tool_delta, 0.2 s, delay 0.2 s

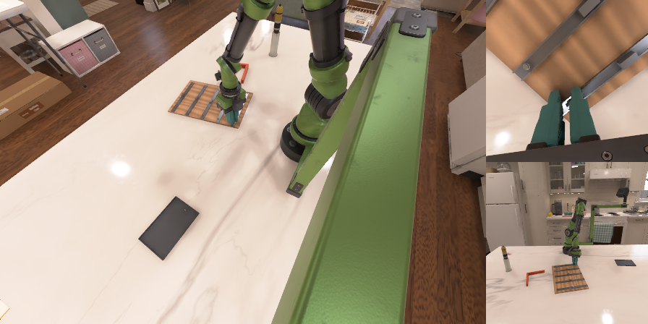R -41 505 486, -1 100 1, 75 0 66, 13. Camera 530, 0 87 50, 100 0 0

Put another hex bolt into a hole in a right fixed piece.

R497500492500500500500
